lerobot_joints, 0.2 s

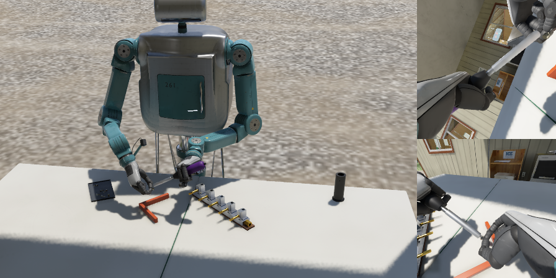R joints 15 18 -29 95 39 -55 37, 443 -60 836, -19 62 -76, 98 6 -19, 0, tips 18 41 106, 19 54 107, 7 45 62. L joints 6 11 -44 96 -73 -47 59, 492 95 889, 72 29 -63, -69 31 -65, 0, tips 35 -64 103, 20 -37 68, 5 -37 67. Torso joints 379. Base. Camera 2022 437 1841, -89 -15 -43, -16 99 -2
{"right_j1.pos": 15.1, "right_j2.pos": 18.5, "right_j3.pos": -28.7, "right_j4.pos": 94.7, "right_j5.pos": 39.0, "right_j6.pos": -55.1, "right_j7.pos": 37.3, "right_grip.pos": 0, "right_thumb_x.pos": 18.4, "right_thumb_y.pos": 40.8, "right_thumb_z.pos": 105.8, "right_index_x.pos": 19.1, "right_index_y.pos": 53.7, "right_index_z.pos": 107.4, "right_middle_x.pos": 6.6, "right_middle_y.pos": 44.9, "right_middle_z.pos": 62.5, "left_j1.pos": 6.1, "left_j2.pos": 10.7, "left_j3.pos": -44.2, "left_j4.pos": 96.2, "left_j5.pos": -72.8, "left_j6.pos": -47.2, "left_j7.pos": 59.1, "left_grip.pos": 0, "left_thumb_x.pos": 35.2, "left_thumb_y.pos": -63.8, "left_thumb_z.pos": 103.0, "left_index_x.pos": 19.9, "left_index_y.pos": -37.2, "left_index_z.pos": 68.1, "left_middle_x.pos": 5.2, "left_middle_y.pos": -37.5, "left_middle_z.pos": 66.6, "t1.pos": 378.5, "forward.pos": 0.0, "left.pos": 0.0, "turn_left.pos": 0.0}

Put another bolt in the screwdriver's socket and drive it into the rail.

{"right_j1.pos": 14.3, "right_j2.pos": 19.4, "right_j3.pos": -28.2, "right_j4.pos": 97.4, "right_j5.pos": 38.9, "right_j6.pos": -56.5, "right_j7.pos": 38.4, "right_grip.pos": 0, "right_thumb_x.pos": 20.5, "right_thumb_y.pos": 55.3, "right_thumb_z.pos": 96.5, "right_index_x.pos": 21.9, "right_index_y.pos": 39.8, "right_index_z.pos": 98.0, "right_middle_x.pos": 6.6, "right_middle_y.pos": 44.2, "right_middle_z.pos": 63.2, "left_j1.pos": 6.1, "left_j2.pos": 10.7, "left_j3.pos": -44.1, "left_j4.pos": 96.4, "left_j5.pos": -72.3, "left_j6.pos": -47.2, "left_j7.pos": 58.7, "left_grip.pos": 0, "left_thumb_x.pos": 34.4, "left_thumb_y.pos": -65.6, "left_thumb_z.pos": 102.0, "left_index_x.pos": 21.7, "left_index_y.pos": -45.2, "left_index_z.pos": 58.0, "left_middle_x.pos": 5.6, "left_middle_y.pos": -47.5, "left_middle_z.pos": 57.4, "t1.pos": 378.6, "forward.pos": 0.0, "left.pos": 0.0, "turn_left.pos": 0.0}
